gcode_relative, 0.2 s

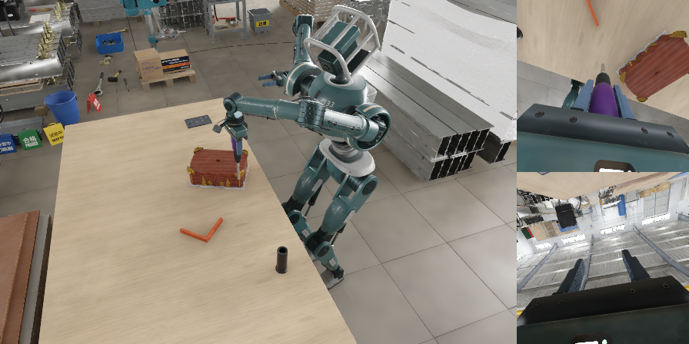R 88 -548 291, 99 -17 0, 17 99 0, 67. L 479 -37 315, 0 0 -100, 0 -100 0, 35. Base. Camera 937 1045 1185, -35 -68 -65, -88 47 -2

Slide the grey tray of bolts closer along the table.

T2 G91 G1 X0.0 Y0.0 Z0.0 A0.0 B0.0 C0.0 S0.0
M100 (base) -3.0 -12.1 -1.2
